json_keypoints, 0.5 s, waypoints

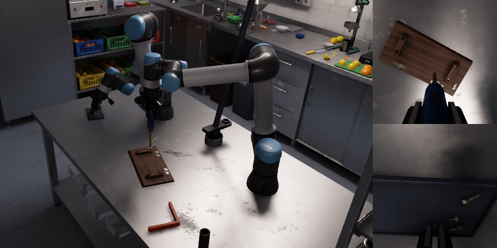R 423 -640 791, 48 -13 -87, 26 97 0, 6. L 388 -50 1031, 2 0 -100, 18 -98 0, 32. Camera 1267 1269 1892, -56 -67 -50, -79 62 5
{"right": {"points": [365.0, -624.9, 895.3, 419.8, -652.7, 791.4, 426.4, -627.7, 791.5]}, "left": {"points": [386.3, -49.9, 1151.2, 392.9, -75.6, 1031.3, 383.6, -24.0, 1031.2]}}

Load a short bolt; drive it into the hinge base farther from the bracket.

{"right": {"points": [360.1, -628.0, 894.7, 413.2, -662.4, 790.7, 423.5, -622.8, 790.9]}, "left": {"points": [385.9, -50.4, 1151.9, 391.7, -71.2, 1032.0, 384.1, -29.3, 1031.9]}}
